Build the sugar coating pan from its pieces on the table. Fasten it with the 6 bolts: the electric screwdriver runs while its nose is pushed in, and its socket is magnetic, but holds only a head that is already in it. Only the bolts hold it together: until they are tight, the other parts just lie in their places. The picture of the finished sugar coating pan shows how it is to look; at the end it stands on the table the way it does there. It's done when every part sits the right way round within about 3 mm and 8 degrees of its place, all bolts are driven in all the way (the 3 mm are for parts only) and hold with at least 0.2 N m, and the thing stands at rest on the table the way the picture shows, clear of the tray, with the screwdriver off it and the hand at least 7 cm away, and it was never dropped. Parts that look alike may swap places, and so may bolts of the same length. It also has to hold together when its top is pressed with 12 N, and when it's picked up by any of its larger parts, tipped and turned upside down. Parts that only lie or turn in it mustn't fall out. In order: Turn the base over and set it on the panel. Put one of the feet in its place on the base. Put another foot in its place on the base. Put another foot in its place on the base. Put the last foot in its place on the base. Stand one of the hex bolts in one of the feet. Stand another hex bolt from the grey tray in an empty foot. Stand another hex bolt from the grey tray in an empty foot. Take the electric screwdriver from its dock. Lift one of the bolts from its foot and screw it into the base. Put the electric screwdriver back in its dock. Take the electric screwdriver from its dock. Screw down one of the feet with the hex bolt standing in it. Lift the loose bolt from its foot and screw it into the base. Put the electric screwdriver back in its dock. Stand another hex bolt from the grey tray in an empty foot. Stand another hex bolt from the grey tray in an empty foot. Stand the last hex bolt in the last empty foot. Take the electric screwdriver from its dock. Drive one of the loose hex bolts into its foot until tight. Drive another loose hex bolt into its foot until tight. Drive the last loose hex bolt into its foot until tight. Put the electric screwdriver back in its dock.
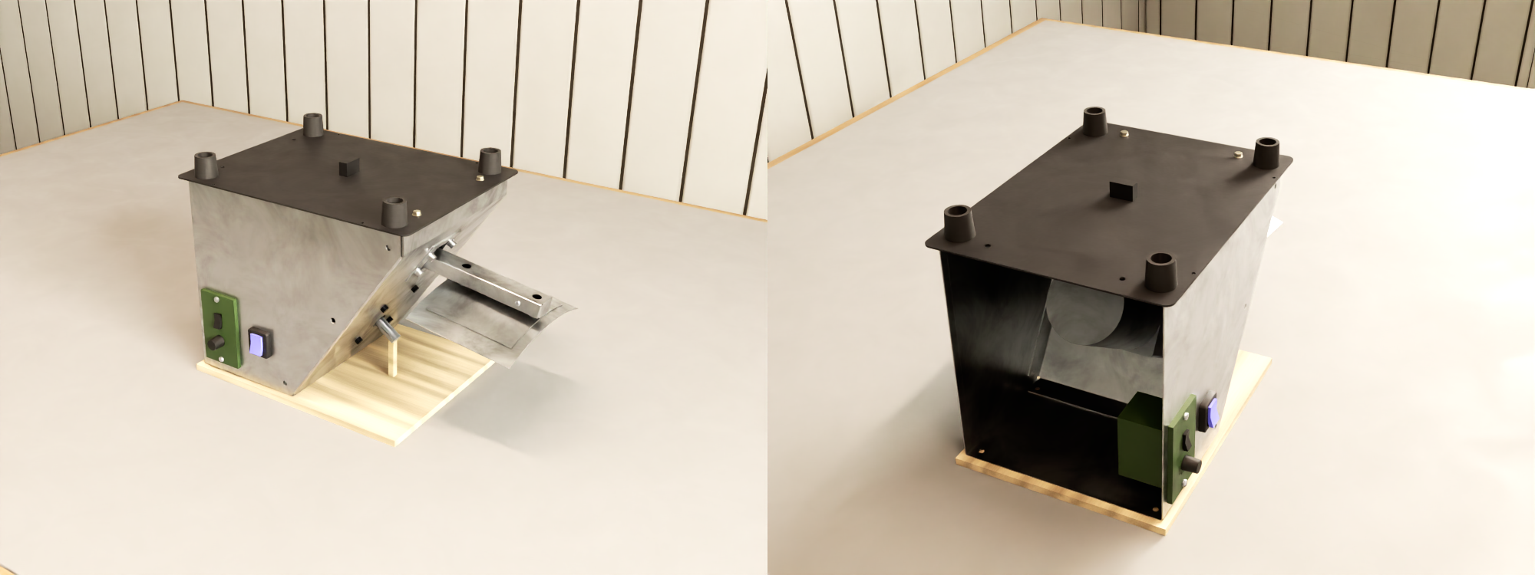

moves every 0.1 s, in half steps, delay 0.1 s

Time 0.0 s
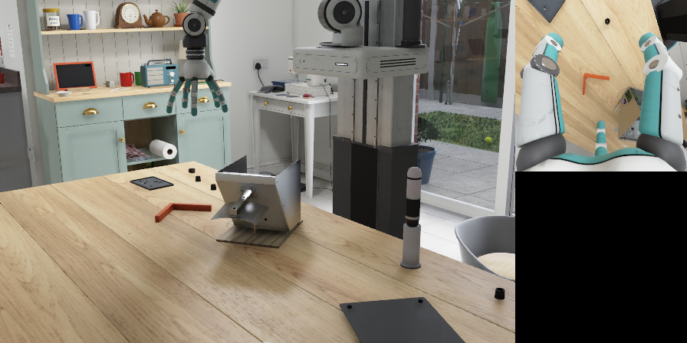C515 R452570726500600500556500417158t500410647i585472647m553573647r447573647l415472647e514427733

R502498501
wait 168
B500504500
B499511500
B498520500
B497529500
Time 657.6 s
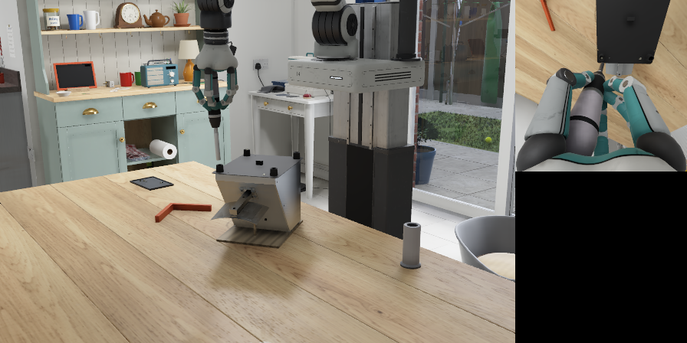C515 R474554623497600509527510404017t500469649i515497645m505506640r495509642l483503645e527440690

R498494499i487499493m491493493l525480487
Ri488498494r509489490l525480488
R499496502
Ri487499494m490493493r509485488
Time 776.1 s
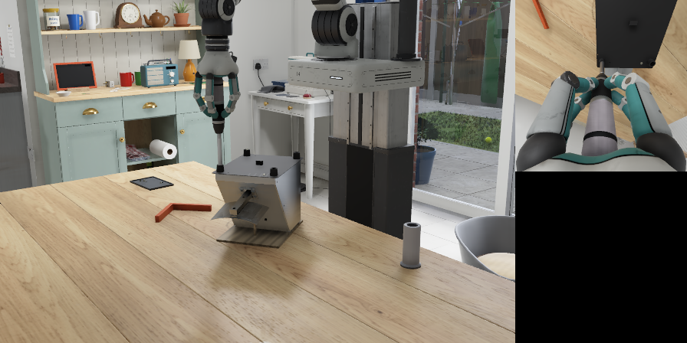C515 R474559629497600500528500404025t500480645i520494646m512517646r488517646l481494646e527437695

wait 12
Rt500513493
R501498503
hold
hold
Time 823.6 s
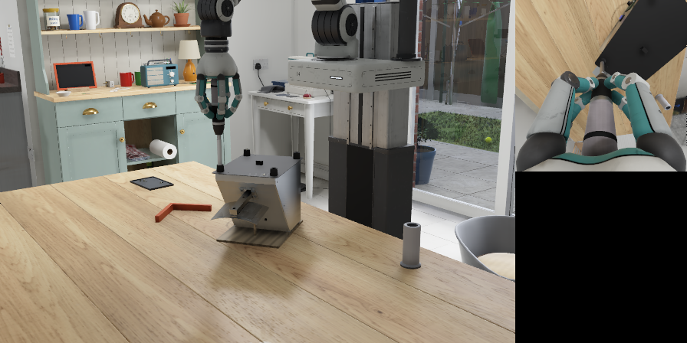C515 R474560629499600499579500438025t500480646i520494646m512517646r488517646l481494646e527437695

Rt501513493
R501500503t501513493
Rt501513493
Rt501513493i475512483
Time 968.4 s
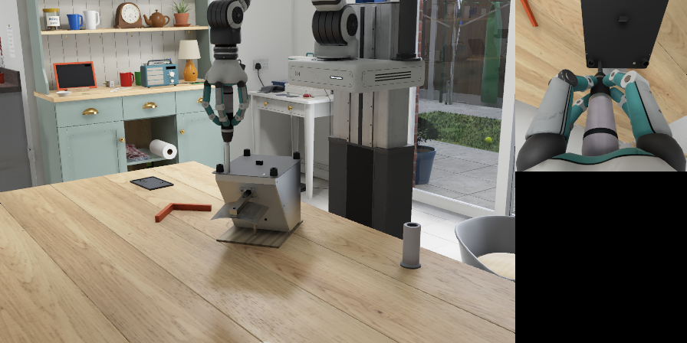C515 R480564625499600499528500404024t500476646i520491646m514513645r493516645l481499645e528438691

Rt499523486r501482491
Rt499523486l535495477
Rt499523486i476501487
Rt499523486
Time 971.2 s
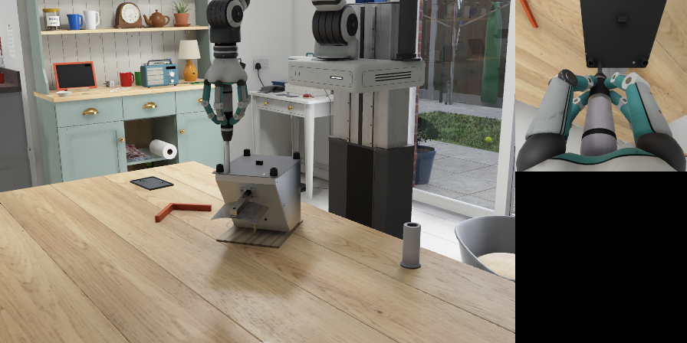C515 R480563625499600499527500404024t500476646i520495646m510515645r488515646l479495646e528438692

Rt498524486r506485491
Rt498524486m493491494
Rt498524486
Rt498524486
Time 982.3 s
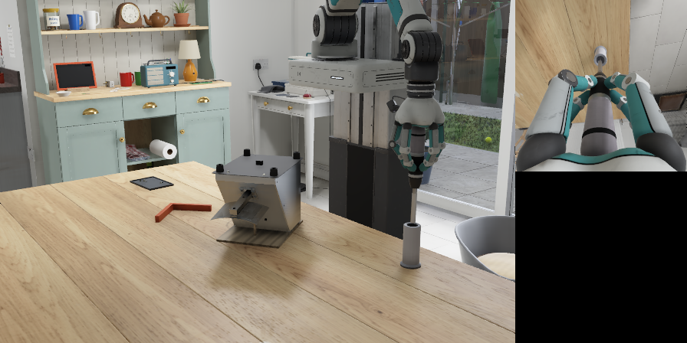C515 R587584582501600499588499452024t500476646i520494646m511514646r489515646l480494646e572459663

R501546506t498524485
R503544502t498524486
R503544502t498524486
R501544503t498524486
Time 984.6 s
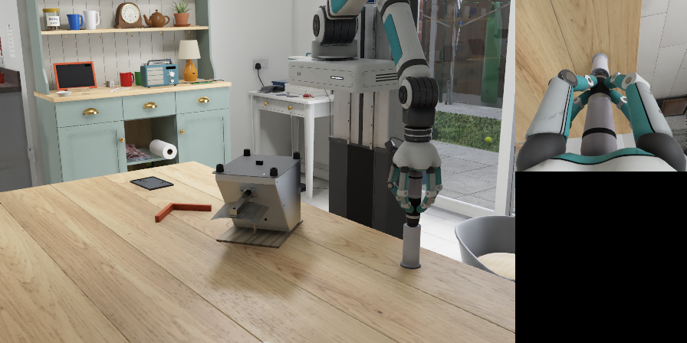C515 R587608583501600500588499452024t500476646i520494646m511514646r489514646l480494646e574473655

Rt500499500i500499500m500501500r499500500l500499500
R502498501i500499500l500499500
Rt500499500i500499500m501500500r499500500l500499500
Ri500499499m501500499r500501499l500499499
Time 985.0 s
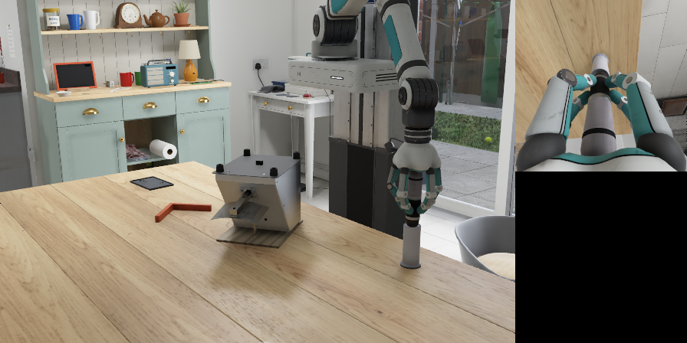C515 R588608583501600500588499452028t500474647i522494647m512516646r488516646l478494647e574473655

Rt500498499i502499499m502502499r498503499l498498499
Rt500493499i508497499m505507500r495507500l493497499
Rt500488500i513495500m508511501r492511501l488495500
Rt500491500i510496500m507511501r493511501l490496500
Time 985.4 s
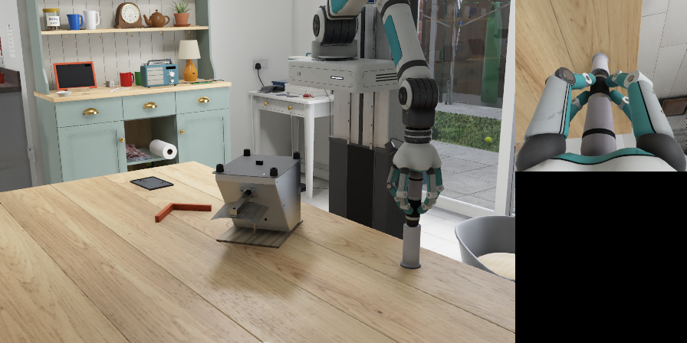C515 R588608583501600499588499452033t500471646i524493646m514518645r486518645l475492646e574473655

Rt500496501i506498501l494498501
Rt500501500
hold
Rt500501500
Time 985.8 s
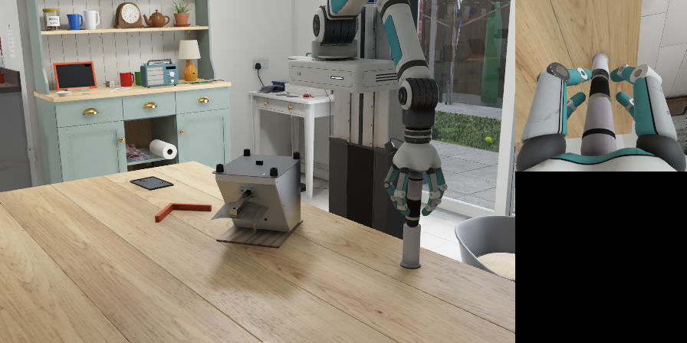C515 R588608583501600499588499452056t500464647i534489647m521529646r479529646l466489647e574473655

hold
hold
hold
Rm500501500
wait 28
R501496503t500498500i501499500m501501500r499502500l498500500
R499480502t500495500i505498500m503504500r497504500l495498500
R499460502t500493500i507498500m504505500r496506500l493498500
R498436503l495498500
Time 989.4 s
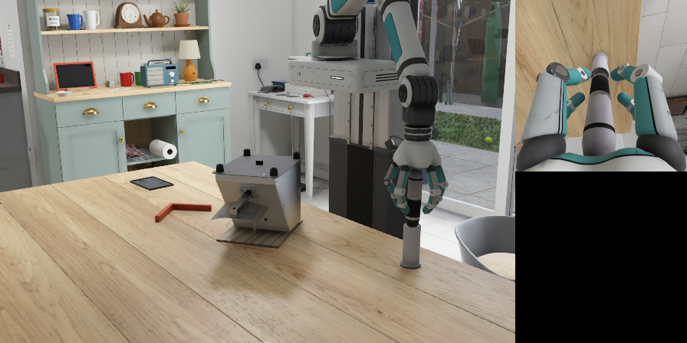C515 R587605582501600499588499452061t500461647i537488647m522531646r477531646l463488647e574472655

R499420504i503499500
R499408502r499501500
R499408502
R499412502
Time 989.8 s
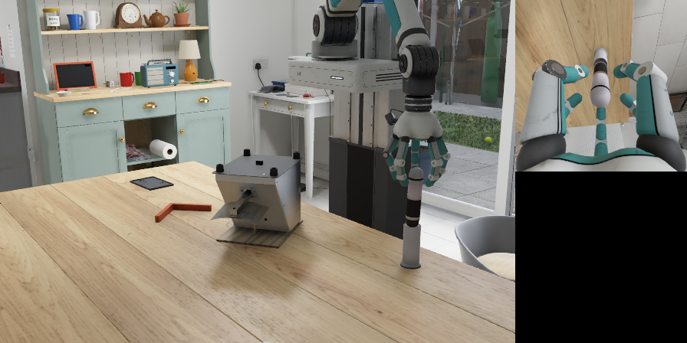C515 R587588583501600499588499452070t500457647i541487647m525534646r475535646l459487647e573462661

R499416502
R498430503
R499448502
R501472503
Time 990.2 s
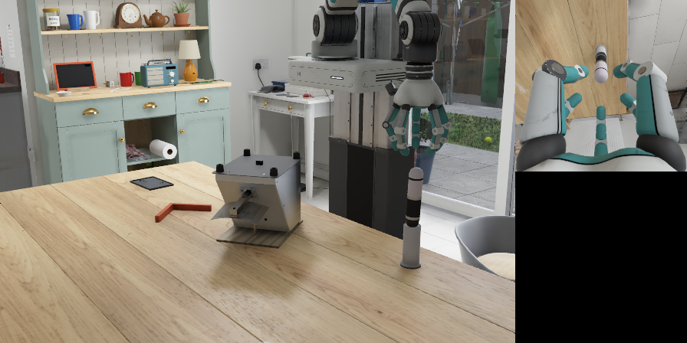C515 R587572583501600499588499452070t500457647i541487647m525534646r475535646l459487647e571453667

hold
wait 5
Rt500499500i502499500m501501500r499501500l498500500
Rt500491503i512496502m506508503r495508503l487496502
Rt500479504i533489503m515520504r486520504l467489503
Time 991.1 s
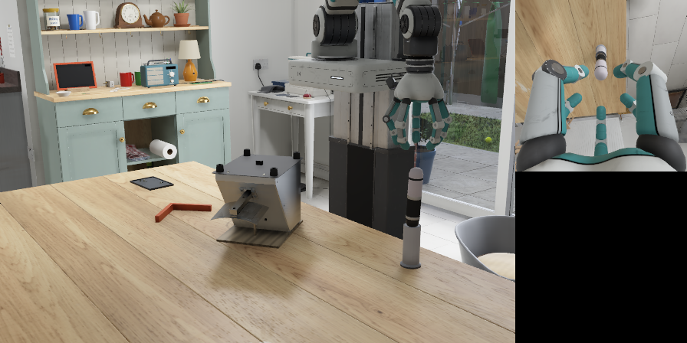C515 R587570583501600499588499452070t500457647i541487647m525534646r475535646l459487647e571452668

Rt500465502i558481491m523532501r480528502l443481491
Rt500463497i554483485m522530497r480527498l447483485
Rt500474496i535489485m515521496r484521496
Rt500487497i515495491l484495490
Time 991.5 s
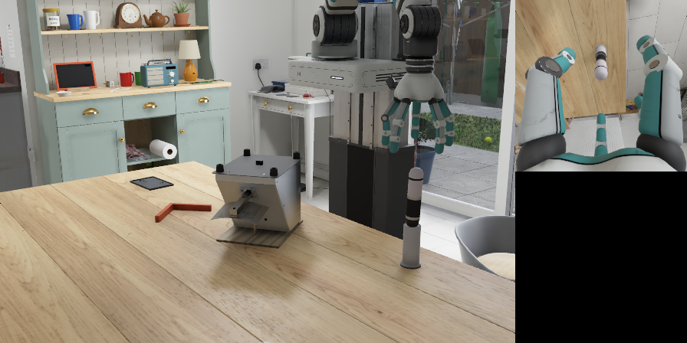C515 R587570582501600499588499452137t500423650i592470644m546563649r456561650l409470644e571452668

Rt500495499i510496492l490497493
Ri508497493l493498494
Rl494498495
hold
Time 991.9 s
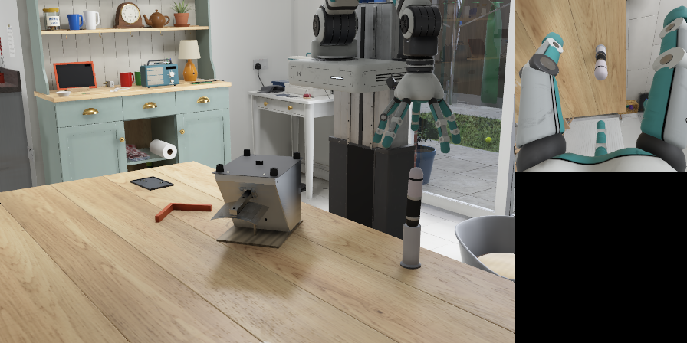C515 R587570582501600499588499452158t500410647i610464632m553573647r447572647l389464631e571452668

Rt500501500l496499496
Rl497499497
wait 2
R495496507t500502500m499498500r501498500l498499498
R481494524t500506500m496495500r503496500
R465494541t500509500m495493500r505493500
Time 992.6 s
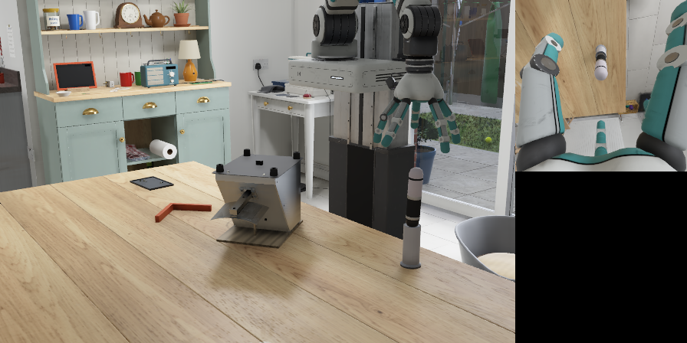C515 R587570583501600499588499452158t500411647i613463629m553573647r447572647l389464631e571452668

R449498560t500510500m494492500r506492500
R437504571t500509500m494492500r507491500
R431508576t500507500m494491500r506492500
R431508576t500506500m494491500r506492500
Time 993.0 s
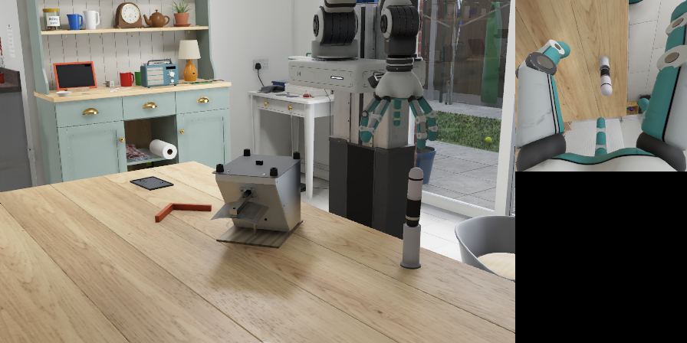C515 R577570594501600499588499452139t500422647i613463629m546563647r454563647l387463629e566444675

R431506576t500505500m494491500r506492500
R433506578t500506500m493491500r506492500
R434508576t500507500m493491500r506492500
R434508576502498501500t500508500m493491500r506491500
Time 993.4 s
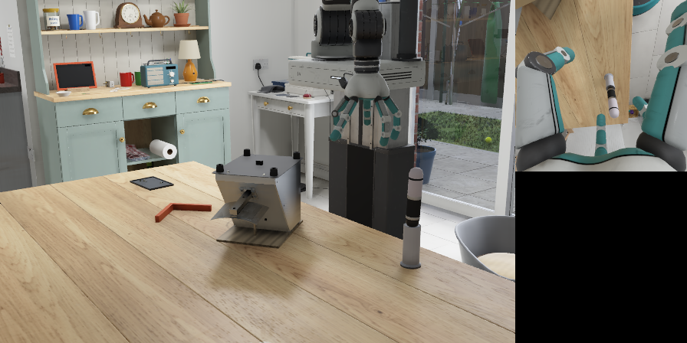C515 R561572610501600499588499452118t500430647i613463629m538553647r461553647l387463629e560437684

R431506576t500508500m493491500r507491500
R431506576t500508500m493491500r507491500
R431508576t500508500m493490499r507491500
R434508576t500508500m493490495r507491497
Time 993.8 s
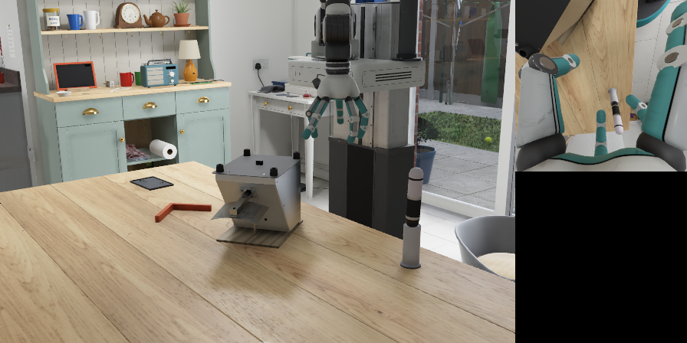C515 R547574627501600499588499453094t500439647i613463629m530542647r469543647l387463629e554432691

R435506577t500509500m493490491r507490493
R434506576t500510500m494491489r507490489
R433508578t500511498m494492490r506491488
R433508578t500511494m494492494r506492492
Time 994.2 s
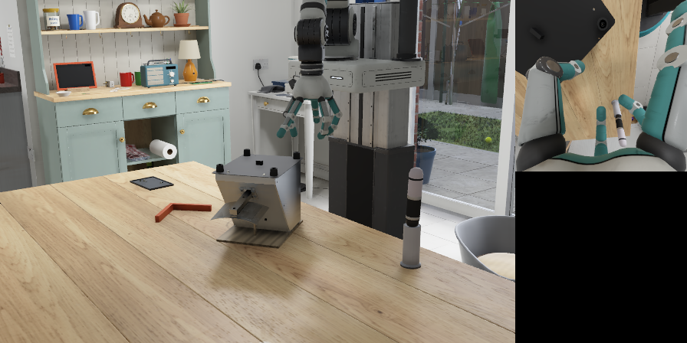C515 R532576643501600499588499453067t500450647i613463629m521529639r478531641l387463629e548429699

R433506578t500511490m494491497r506492496
R432506575t500511488m494492499r506491499
R430508574t500510491m494492499r506491499
R428508574501498503500t500510495m497496500r503496500
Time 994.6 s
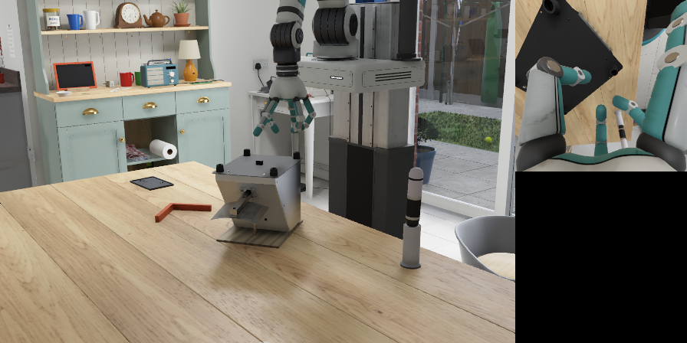C515 R518578659502600499588498453041t500465637i613463629m515520633r485521633l387463629e542428705

R429506575t500508499m497496500r503496500
R429506575t500506500m498497500r503496500
R429506575t500505500
R428506577t500506500
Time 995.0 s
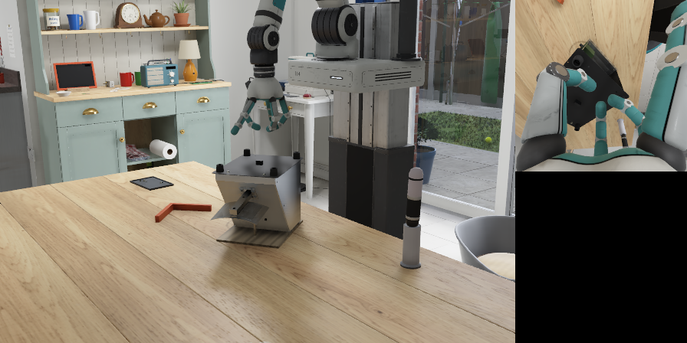C515 R502580675501600499588498453025t500475633i613463629m511515633r489515633l387463629e535427710

R431506576t500506500
R432510575t500505500
R432514575t500502498i499500501m498498499r501499499l501500500
R430516574503498502500t500501500i501500500m500500501r500501500l500500499
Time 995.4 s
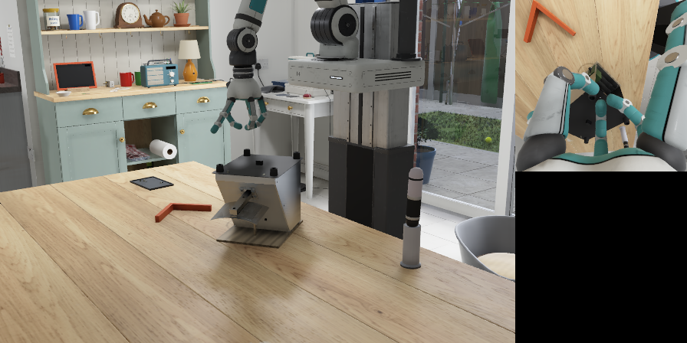C515 R488582691501600499588498453018t500482633i613463629m510513633r491513633l387463629e527429716

R433522573t500501500m500500501r500501500
R434528571m500501500l496499496
R434532571l496499496
R433536570
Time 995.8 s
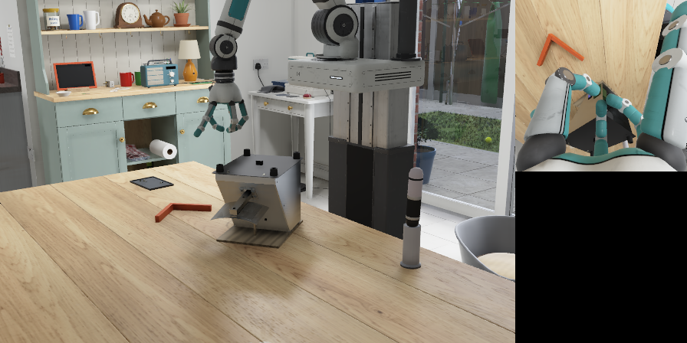C515 R473587706501600500589499454016t500483633i612464630m509513633r491513633l391465632e516433721

R434540569
R438544566r500499500
R439544565
R439544565
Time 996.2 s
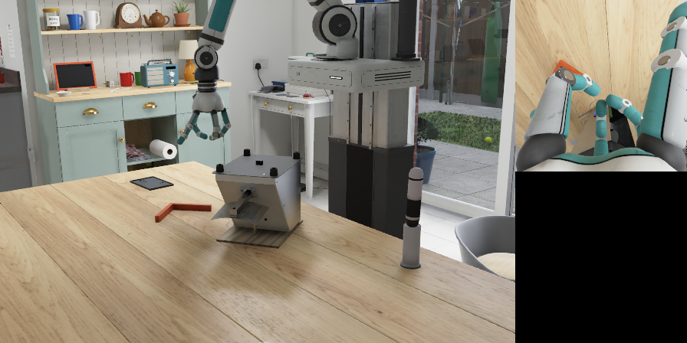C515 R459595721501600500589499454016t500484633i612464630m509513632r491513633l390465632e503441727

R441546566
R443548565
R442548564501498503500
R440546563
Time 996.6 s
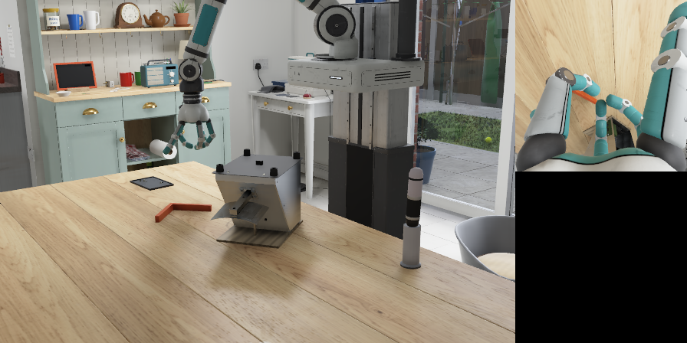C515 R446606735501600500589499454016t500484633i612464630m509513632r491513633l390465632e491452735

R441546566
R442546567
R443548565
R444548564
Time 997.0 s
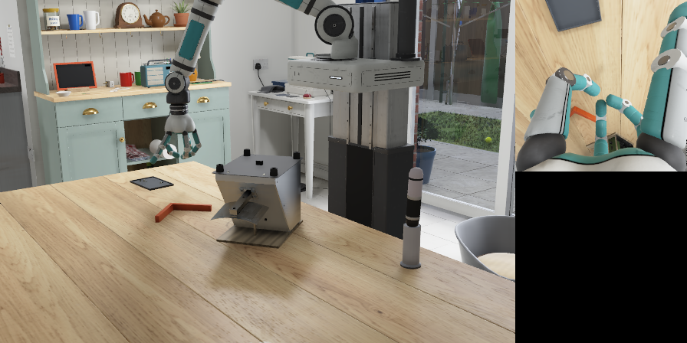C515 R433616749501600500589499455016t500484633i612464630m509513632r491513633l390465632e483465744

R444546564
R442544564
R442544564
R449544557
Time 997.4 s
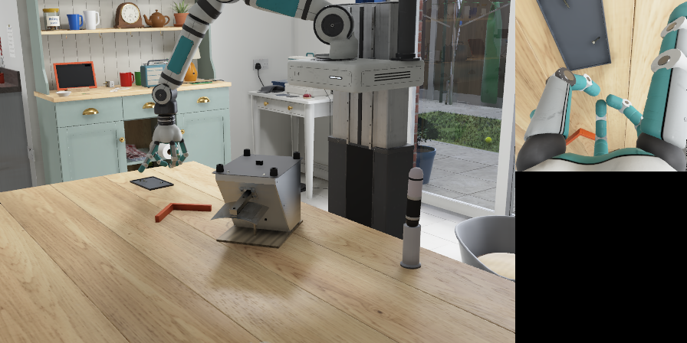C515 R420627763501600500589499455016t500484633i612464630m509513632r491513633l390465632e477481752

R466538540
R484528520
R494516508
R498506503
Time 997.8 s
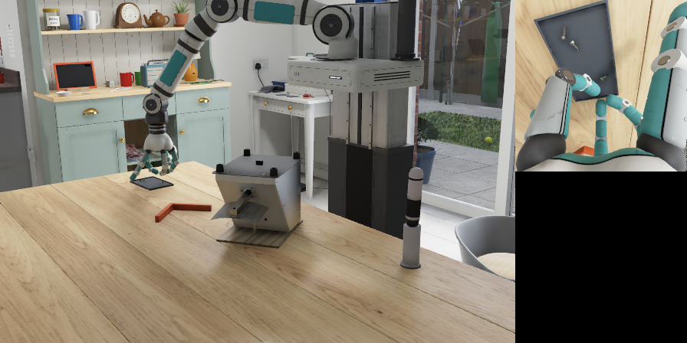C515 R411636772501600500589499455016t500484633i612464630m509513632r491513633l390465632e474494756

hold
hold
hold
hold
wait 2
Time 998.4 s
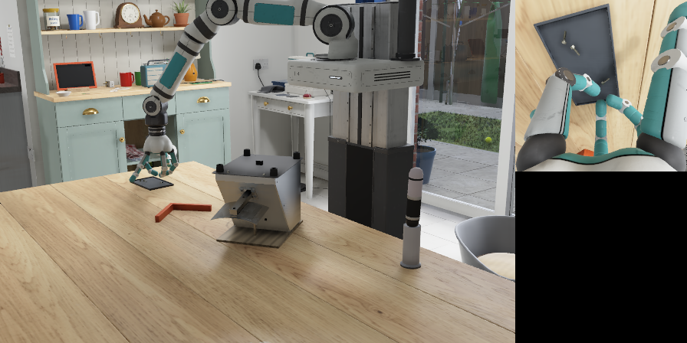C515 R411637772500600500589500455016t500484633i612464630m509513632r491513633l390465632e474496757

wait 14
R503500499
R504512505500502500500
R504524508500506500500
R504524508
R502518504502502501500
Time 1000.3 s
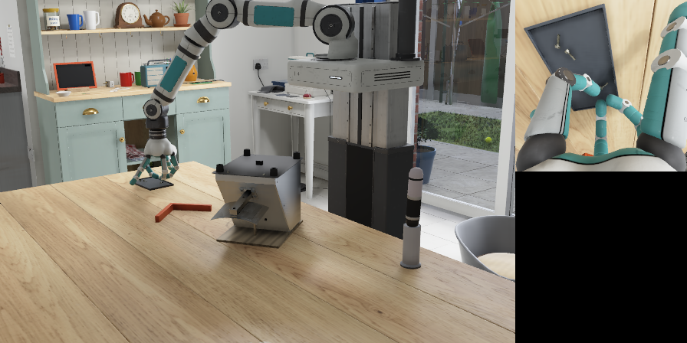C515 R411641774500600500588500453016t500484633i612464630m509513632r491513633l390465632e474498757

R503512502
R503508499
R502508501
R500508500
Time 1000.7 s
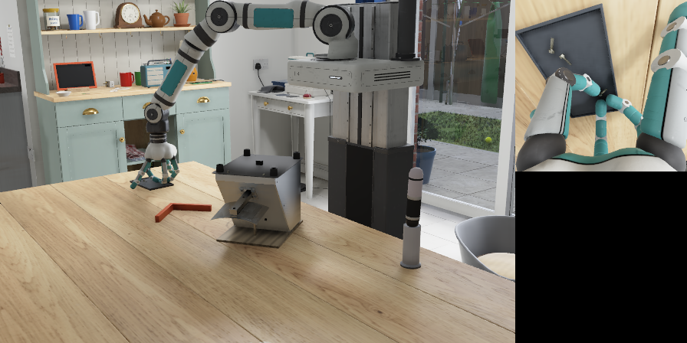C515 R411644774500600501588500452016t500484633i612464630m509513632r491513633l390465632e474501757

hold
Rm501500501
hold
Rm502500502
Rr500501500
hold
Rm502500502
hold
Rm503501502
hold
Rm503501502
Rt500502500m500499501r501498500l497499497
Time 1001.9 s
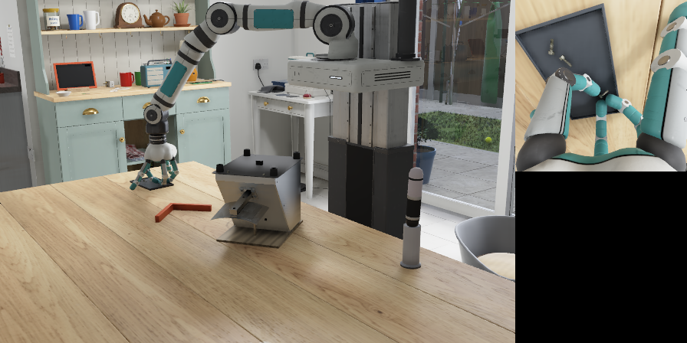C515 R411644774500600501588500452016t500484633i612464630m509513632r491513633l390465632e473503757

Rt500505500m498496501r503496500
hold
Rt500505500m498496500r503496500
Rt500505500m497496500r503496500
Rt500505500m497496500r503496500
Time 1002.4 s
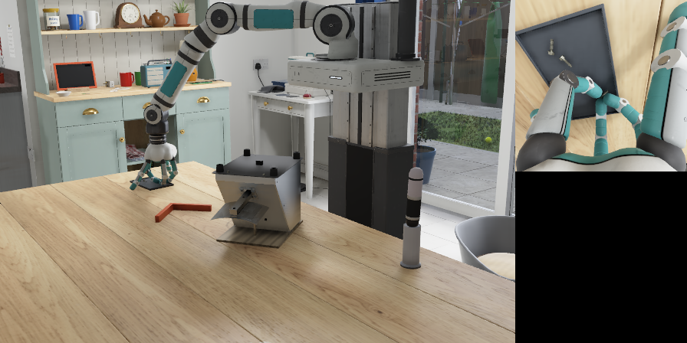C515 R411644774500600501588500452007t500489633i612464630m507509633r493510633l390465632e473503757

Rt500503500m496496501r503496500
Rt500501499i501500499m498500499r501499499
Rt500503497i498500502m498499497r502498497l500500499
Ri496501504l502501502
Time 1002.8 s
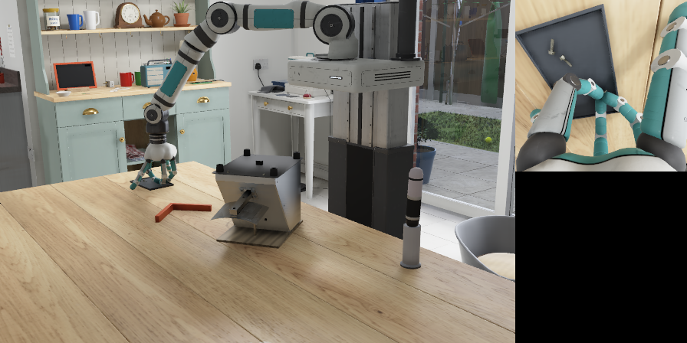C515 R411644774500600501588500452002t500491633i612464630m506506634r494508634l390465632e473503757

Ri494502505l504501503
Rt500502498l503501502
Ri496501503l503501502
Rt500501499m497499498l505501503
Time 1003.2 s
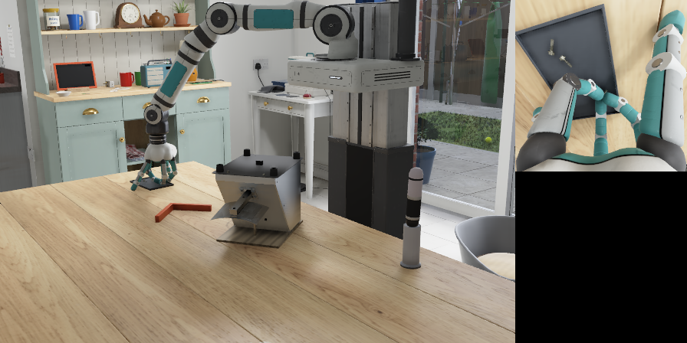C515 R411644774500600501588500452002t500492632i605466637m506506632r494508632l394466636e473503757

Rl506502504
Rl506502504
R504496498l506502504
R504490498l506502504
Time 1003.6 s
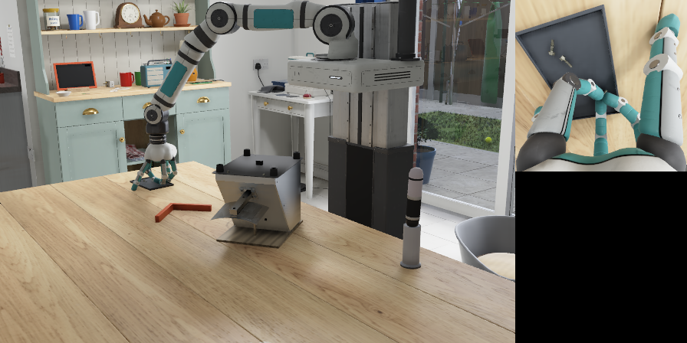C515 R411644774500600501588501452002t500492632i603466638m506506632r494508632l397467637e473503757

R504484498m499498499l507502504
R503480499t500502499r502498498
R503480499l503501502
R503480499
